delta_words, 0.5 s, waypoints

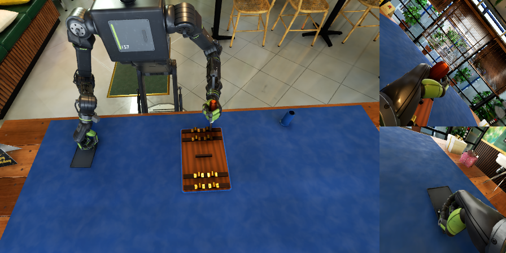R -486 809 406, 18 97 -18, -71 0 -70, 0, tips 18 43 106, 19 52 107, 7 45 62, -10 43 56, -22 42 51. L 35 646 453, -72 -5 -69, -69 12 71, 0, tips 35 -64 102, 20 -37 68, 5 -36 68, -9 -32 63, -22 -31 61. Base. Camera 824, -2 85 53, 100 2 0

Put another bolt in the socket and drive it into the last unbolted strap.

R right 0 open 1t504521483i505480485m500500500r500500500l501499501 L right 2 up 8 near 1 tipaway 0t499498499i500490490m500490491r499489490l500490484 B500500500
